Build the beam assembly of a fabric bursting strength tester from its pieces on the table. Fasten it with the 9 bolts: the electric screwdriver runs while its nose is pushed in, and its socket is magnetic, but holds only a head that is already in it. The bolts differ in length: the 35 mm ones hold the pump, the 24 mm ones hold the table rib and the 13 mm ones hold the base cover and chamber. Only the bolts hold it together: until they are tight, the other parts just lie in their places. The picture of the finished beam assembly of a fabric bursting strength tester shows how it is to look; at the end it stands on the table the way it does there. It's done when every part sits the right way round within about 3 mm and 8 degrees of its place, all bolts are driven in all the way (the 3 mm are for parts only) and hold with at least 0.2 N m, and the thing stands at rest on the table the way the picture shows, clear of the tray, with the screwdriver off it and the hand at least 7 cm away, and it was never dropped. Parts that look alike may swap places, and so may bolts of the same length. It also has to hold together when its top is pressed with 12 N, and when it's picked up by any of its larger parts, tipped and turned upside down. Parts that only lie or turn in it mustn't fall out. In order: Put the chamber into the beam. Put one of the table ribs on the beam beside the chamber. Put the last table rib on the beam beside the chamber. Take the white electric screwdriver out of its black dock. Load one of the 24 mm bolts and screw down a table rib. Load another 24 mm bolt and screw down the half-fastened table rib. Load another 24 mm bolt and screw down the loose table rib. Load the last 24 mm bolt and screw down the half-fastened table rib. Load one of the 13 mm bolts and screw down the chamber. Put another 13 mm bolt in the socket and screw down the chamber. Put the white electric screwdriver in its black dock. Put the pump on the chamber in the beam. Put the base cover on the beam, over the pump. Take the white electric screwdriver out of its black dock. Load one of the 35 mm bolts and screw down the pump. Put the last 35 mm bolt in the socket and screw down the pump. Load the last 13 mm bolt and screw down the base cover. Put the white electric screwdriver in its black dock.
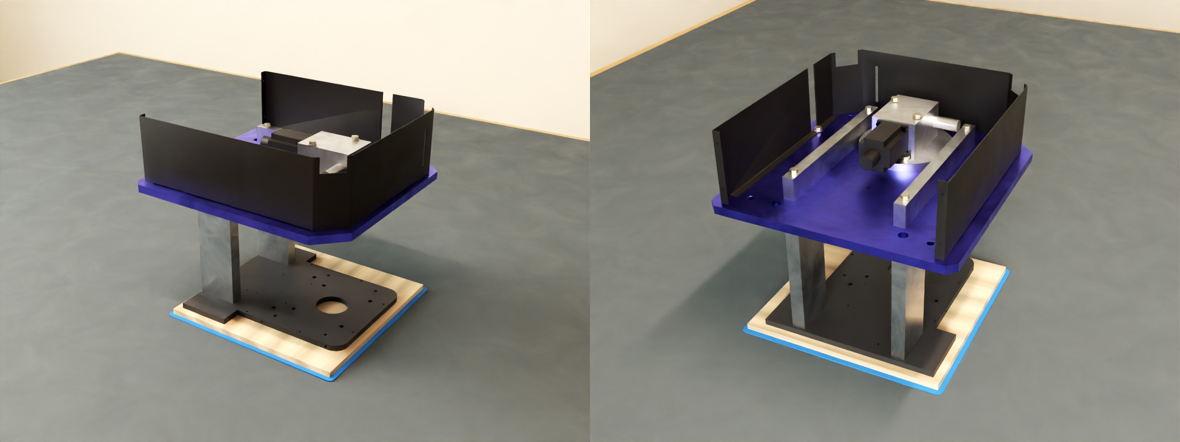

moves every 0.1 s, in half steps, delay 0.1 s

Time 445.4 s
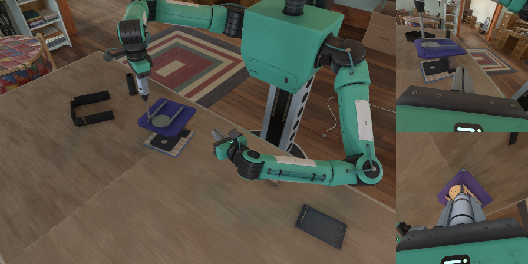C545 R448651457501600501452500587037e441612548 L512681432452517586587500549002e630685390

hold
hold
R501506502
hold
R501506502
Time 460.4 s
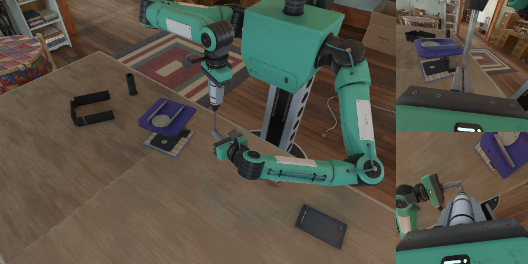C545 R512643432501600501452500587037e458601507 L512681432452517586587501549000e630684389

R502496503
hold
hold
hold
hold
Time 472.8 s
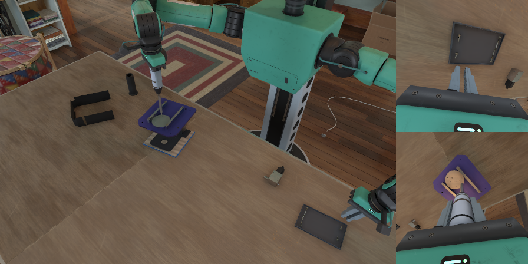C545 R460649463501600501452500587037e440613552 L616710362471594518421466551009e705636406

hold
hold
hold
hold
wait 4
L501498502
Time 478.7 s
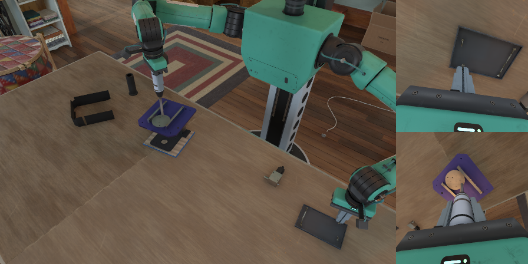C545 R461653463501600501452500587037e440615552 L612714362499600504410497543002e696658402

R500508500 L467488527513462501500
L465490524513464501500
L465490526513464501500
R499506503 L467490527513464501500
L469488526513464501500
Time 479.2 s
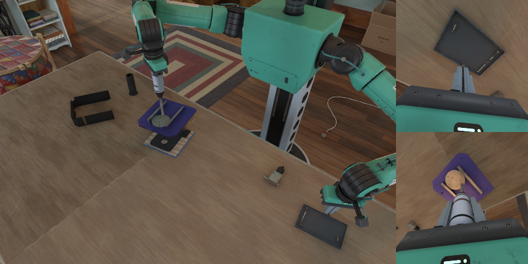C545 R461653463501600501451500587037e440615552 L603711368495599515401493509002e690665400

R499506503 L468488524514464500500
L469488521513464498500
L469490521515464497500
R498506501 L468490524515464497500
L468490524515464497500
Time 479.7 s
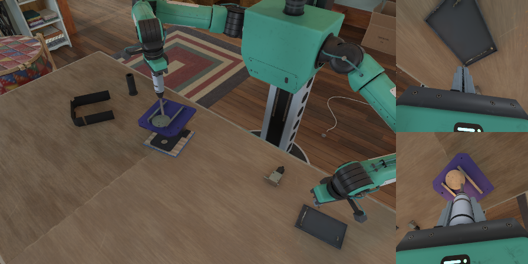C545 R461653463502600501451500587037e440615552 L595708374489596525403495475002e685670398

L468488524514466495500
R498506504 L469486526515466494500
L469488526517466493500
L468488524518466495500e482500491
L468490524517466493500
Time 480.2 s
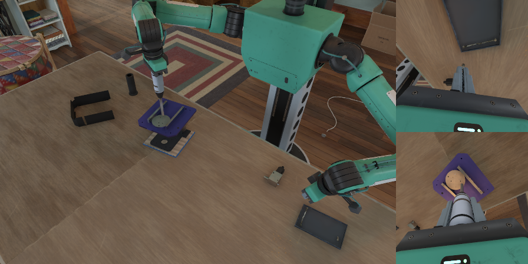C545 R461653463502600501451500587037e440615552 L587706380484593534416506446002e679675397

L470488523517466493500e484500491
L469490526519466492500
R499506503 L468488524518466490500
L468488524519468489500
L470488523519468489500
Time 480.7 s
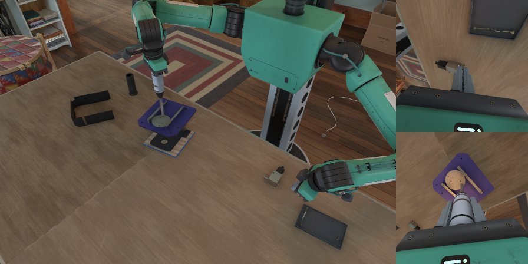C545 R461653463502600501452500587037e440615552 L578703386479588543438522425002e675676395

L468490524519468489500
L466488525519468489500
L467488527519470489500
L469488526520470487500
L468488524522470485500
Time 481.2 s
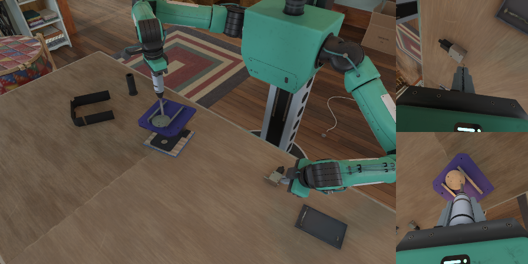C545 R461653463501600501452500587037e440615552 L570701392474582552464541416002e669680395

R498508501 L466490525522470485500
L466490525520472487500
L466490528522472485500
R499506503 L467488527522472485500
L470488523523472484500
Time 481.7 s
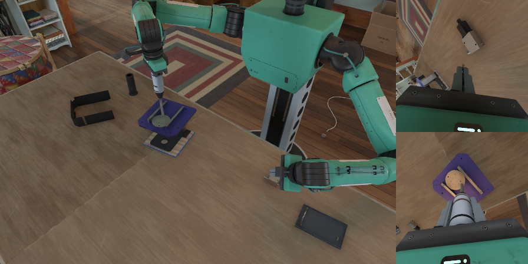C545 R461654463502600501452500587037e440615552 L561698399469574559494561421002e663684394

L471486522523474484500
L471488525522474483500
L469488526522474483500
L467486522524476482500
L466486521524476482500
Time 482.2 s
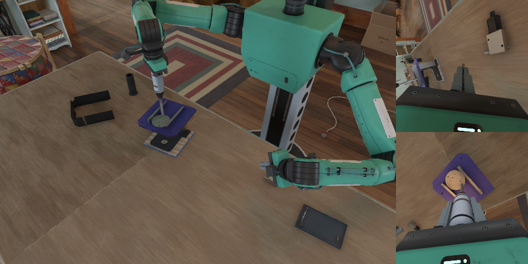C545 R461654463502600501452500587037e440615552 L553695404465566566522574437002e657686394

L466486521524476482500
L469488521524478482500
L468488524525478480500
L468486524524478479500
L469486526524478479500
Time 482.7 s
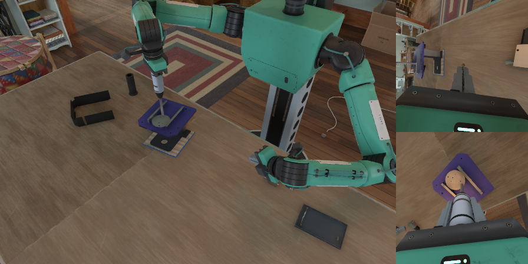C545 R461654463502600501451500587037e440615552 L544692410462557573547580462002e650689394

L471486525524480479500e471516507
L470486523526482478500
L469486521526482478500
L468486524526482478500
L469486526526482478500
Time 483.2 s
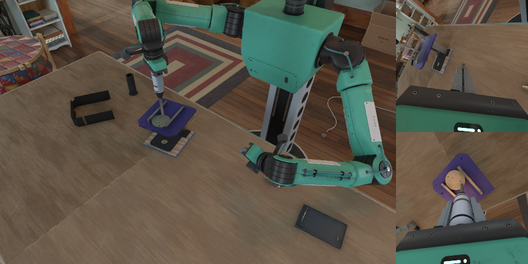C545 R461654463502600500452500587037e440615552 L535689416459548578567573490002e644692395

L471488525526482478500
L471488522526484478500
L471488522526486478500
L469488521526486475500
L467488520526486475500
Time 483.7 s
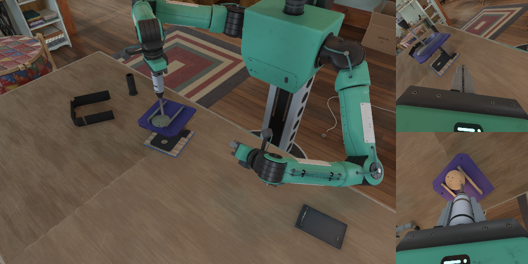C545 R461654463502600500452500587037e440615552 L527686422457538582581556517002e638694396

L469486521528486476500
L471486522528488476500
L474488522526488475500
L472488524526488475500
L471490522526490475500
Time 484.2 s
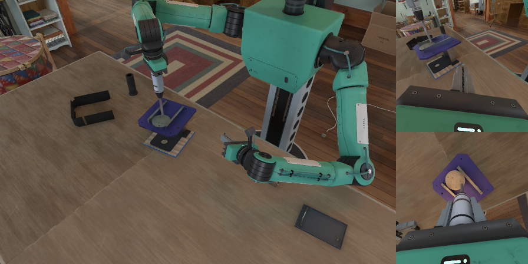C545 R461654463502600500452500587037e440615552 L519683427455527585588529538002e632696398

L470490520529490475500
L472490519526490478500
L477492516521492481500
L486492512512494489500
hold
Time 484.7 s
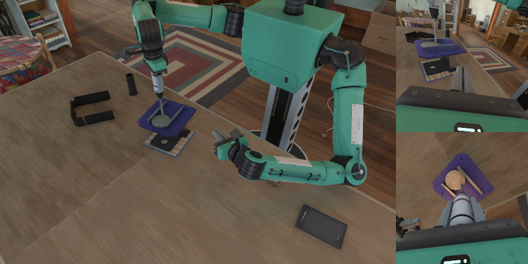C545 R461654463502600501451500587037e440615552 L512681432452517586588502548002e627697399

L499498503502500499500
hold
hold
hold
hold
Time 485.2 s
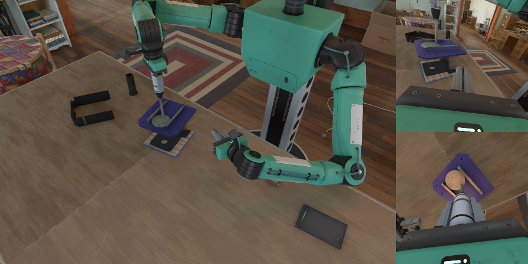C545 R461654463502600501451500587037e440615552 L512680432452516586587500549002e626698400

hold
hold
hold
hold
hold
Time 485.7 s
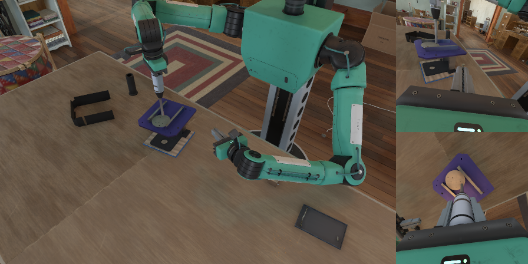C545 R461654463502600500452500587037e440615552 L512680432452516586587500549002e626698400

hold
hold
hold
hold
hold
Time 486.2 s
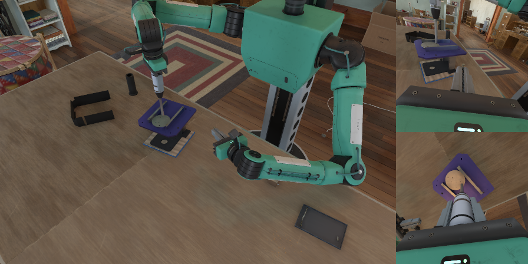C545 R461654463502600500452500587037e440615552 L512680432452516586587500549002e626698400

hold
hold
hold
hold
hold
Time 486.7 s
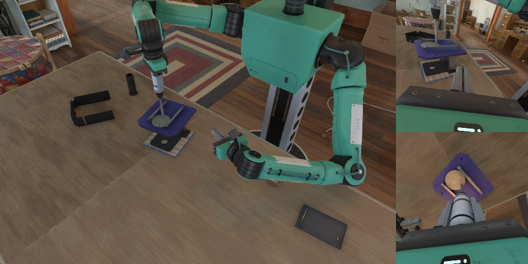C545 R461654463502600501452500587037e440615552 L512680432452516586587500549002e626698400

hold
hold
hold
hold
hold
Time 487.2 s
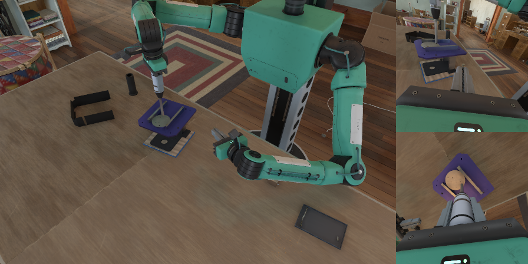C545 R461654463502600501451500587037e440615552 L512680432452516586587500549002e626698400

hold
hold
hold
hold
Re492572481
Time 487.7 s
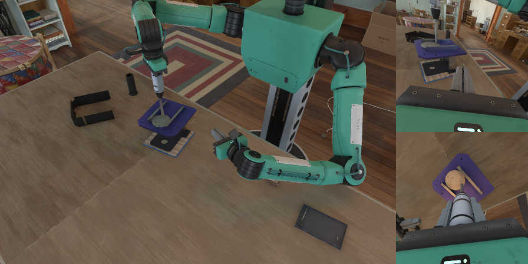C545 R461654463502600500451500587037e440615552 L512680432452516586587500549002e626698400

hold
R498508501
R501498502
R502492503e501486502
R502488503
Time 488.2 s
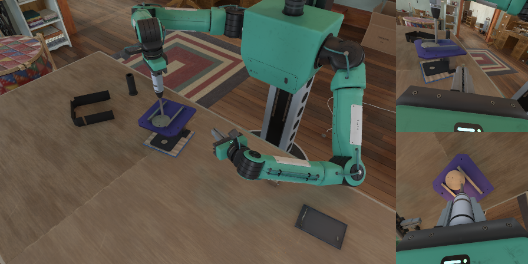C545 R461653463502600501452500588037e439623550 L512680432452516586587500549002e626698399

R501486502e501478502
R501482502
R502480503
R502488503
hold
